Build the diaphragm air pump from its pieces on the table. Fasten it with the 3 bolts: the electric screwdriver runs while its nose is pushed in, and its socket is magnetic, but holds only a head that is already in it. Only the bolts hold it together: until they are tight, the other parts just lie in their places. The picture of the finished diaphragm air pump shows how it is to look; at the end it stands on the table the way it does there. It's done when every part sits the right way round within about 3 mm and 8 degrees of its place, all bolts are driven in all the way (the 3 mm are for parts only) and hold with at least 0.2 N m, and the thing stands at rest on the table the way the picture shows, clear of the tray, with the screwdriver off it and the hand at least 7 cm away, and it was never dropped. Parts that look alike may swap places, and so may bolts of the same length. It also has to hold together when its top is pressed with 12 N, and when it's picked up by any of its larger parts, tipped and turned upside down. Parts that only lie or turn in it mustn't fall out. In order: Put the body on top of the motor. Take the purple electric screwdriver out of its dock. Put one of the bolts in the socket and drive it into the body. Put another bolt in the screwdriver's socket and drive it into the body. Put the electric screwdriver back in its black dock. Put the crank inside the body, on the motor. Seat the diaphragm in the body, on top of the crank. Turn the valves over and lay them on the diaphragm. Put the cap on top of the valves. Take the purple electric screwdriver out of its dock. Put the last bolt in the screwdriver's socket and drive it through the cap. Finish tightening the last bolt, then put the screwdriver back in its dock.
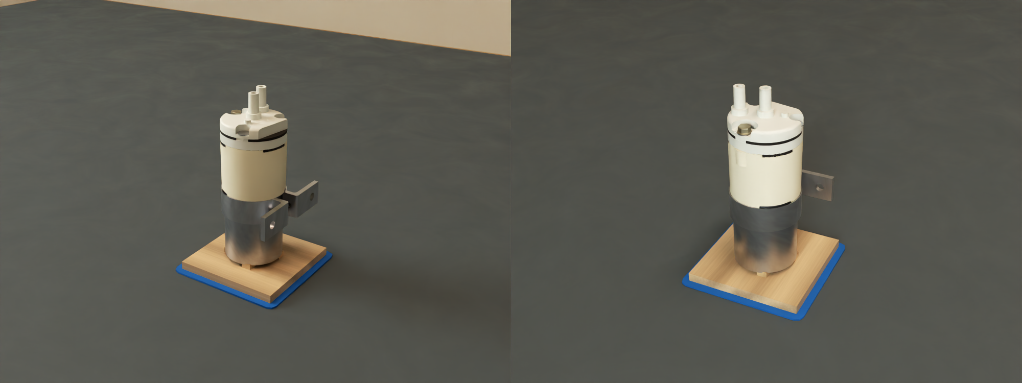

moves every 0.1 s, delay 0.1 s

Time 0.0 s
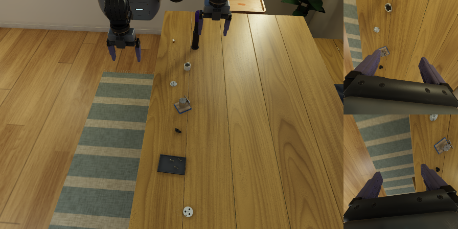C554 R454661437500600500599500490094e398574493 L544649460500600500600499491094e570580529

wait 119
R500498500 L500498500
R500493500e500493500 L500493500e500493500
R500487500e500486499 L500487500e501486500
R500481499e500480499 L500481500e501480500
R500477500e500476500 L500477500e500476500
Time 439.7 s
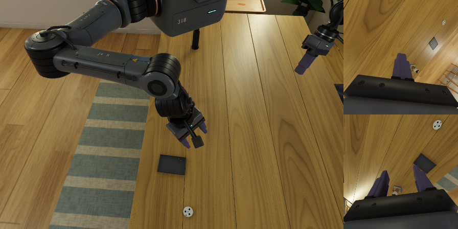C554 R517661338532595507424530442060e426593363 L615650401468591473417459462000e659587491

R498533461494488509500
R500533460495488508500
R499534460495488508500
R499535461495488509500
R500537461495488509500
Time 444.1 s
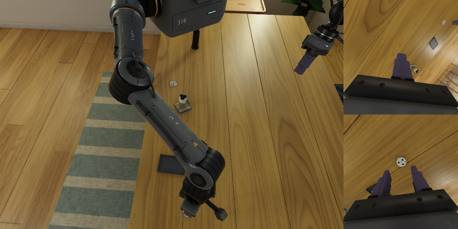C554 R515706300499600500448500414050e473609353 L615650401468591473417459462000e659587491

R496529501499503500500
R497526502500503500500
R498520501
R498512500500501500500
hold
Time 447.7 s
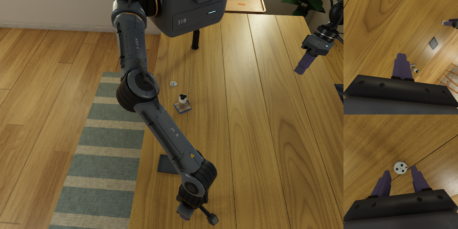C554 R513723301499600499444499417050e476619355 L615650401468591473417459462000e659587491

R499510500499500499500
R501510499
R501510499
R501508500
hold
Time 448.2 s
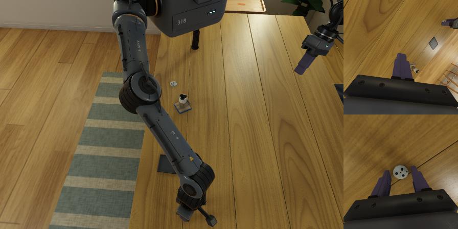C554 R513728301501600499444500417050e477622356 L615650401468591473417459462000e659587491

hold
hold
R500500500500500500493
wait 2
R500500500500500500504
R500500500500500500504
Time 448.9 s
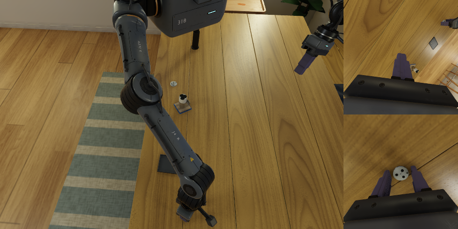C554 R513729300501600499444499417043e477623356 L615650401468591473417459462000e659587491

R500500500500500500493
hold
hold
R500500500500500500493
hold
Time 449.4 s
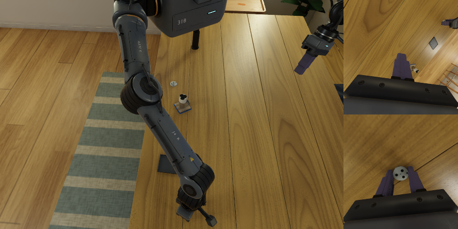C554 R513729300501600499444499417036e477623356 L615650401468591473417459462000e659587491

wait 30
R500495500 L495501499500500502540
R501488500 L486503498499500505540
R500479500500500499500 L475507495499500508540
R500471502501499498500 L465510492498500511540
R501469509503497493500 L458512490498500514529
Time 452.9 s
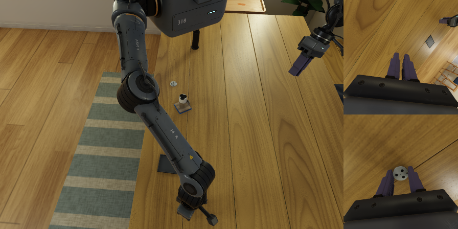C554 R514724301501600499444500417036e474619355 L609651400462588472420454463019e660589490

R505473522505495485500 L457512490498500514500
R507478534506492478500 L458512491498500514500e501512491
R509479541506490473500e431495510 L459512492498500515500
R509480545507490471500 L459511492498500515500
R509479543506490469500 L458511491498500515500
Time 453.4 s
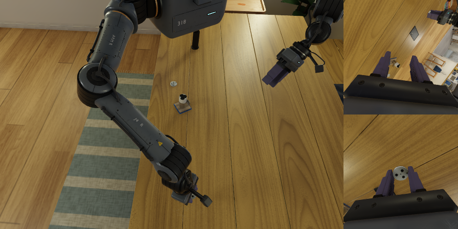C554 R516710314531595508457521412036e446612356 L586658395440574470435433465048e660596484

R508481544505491469500 L457511491498500515500
R508479546504492469500 L458510490499500514500
R508478546503492468500 L459510489499501514500
R506478545502493468500 L459510489498501515500
R507477544501494468500 L460511490499500515500
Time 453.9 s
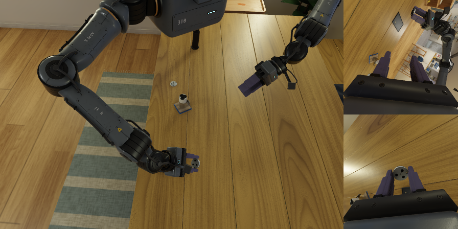C554 R521698339575563523492543410036e419617369 L563664390422555469455417467048e658607473

R508476544500495467500 L460512491499500514500
R507475543500497467500 L462511491499501512500e487526477
R504476543500498468500 L465511491499501510500
R503476542500499467500 L470510491499500507500
R502478541500500467500 L473509491
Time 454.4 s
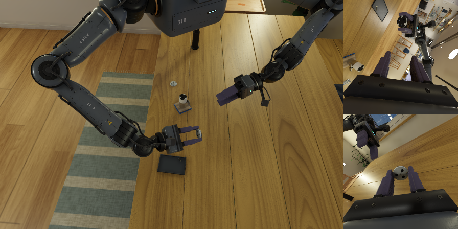C554 R525684362595511530524537410036e408624379 L541670385411534470476408468048e652622460

R501480536500501471500 L478507492
R500485528500501478500 L484505493
R500491518500501486500 L491503496
R500497508500500493500 L496502498
hold
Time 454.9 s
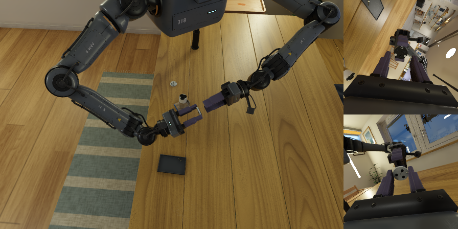C554 R525674379590468529537522410036e410637384 L530673381410531470479407469048e646628452

L500500500
hold
hold
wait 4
L498500499
L495502499
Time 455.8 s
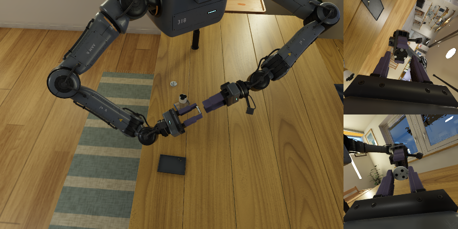C554 R525674379590467529538522410036e411638384 L530673381410531470479407469048e646628452

L492503498500499499500
L492502498
L493502498500499499500
L493502497499499499500
L494502498
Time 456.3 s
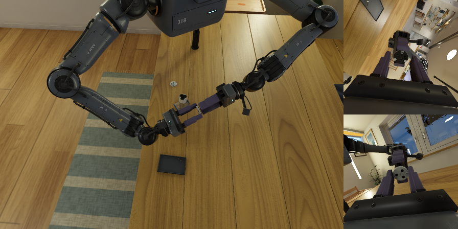C554 R525674379590467529538522410036e411638384 L526675380411532468478408469048e644630450

hold
L500500500
hold
Le499511505
hold
hold
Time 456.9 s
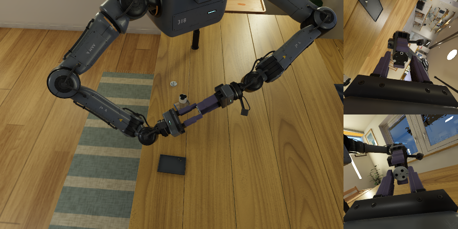C554 R525674379590467529538522410036e411638384 L525675379411532468477408469048e643632450

L500500500500500500493
L500500500
hold
L500500500500500500504
L500500500500500500504
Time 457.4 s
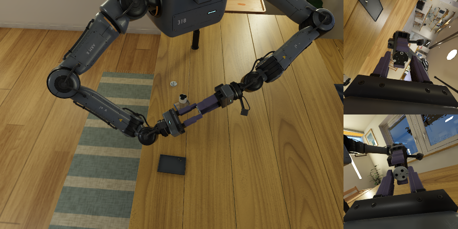C554 R525674379590467529537522410036e411638384 L525675379411532468478408469044e643633450

L500500500500500500504
hold
L500500500500500500504
L500500500500500500504
hold
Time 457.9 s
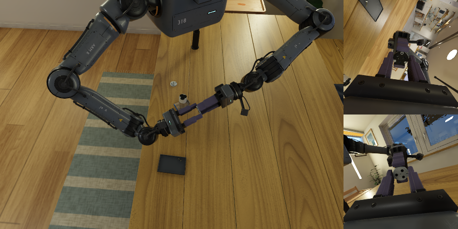C554 R525674379590467529537522410036e411638384 L525675379411532468477408469036e643633450

hold
hold
hold
hold
hold
R500500500500500500514
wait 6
R493503498
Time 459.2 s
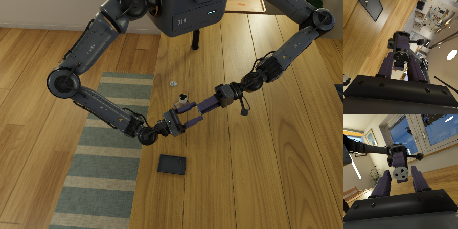C554 R525674379590467529538522410050e411638384 L525675379411532468477408469036e643633450

R484506495
R478508493
R477509492
R484506495
hold
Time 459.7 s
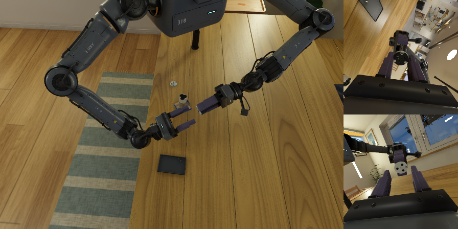C554 R517678377590467529537522410050e408638386 L525675379411532468477408469036e643633450

hold
R500501500
hold
R500500500
hold
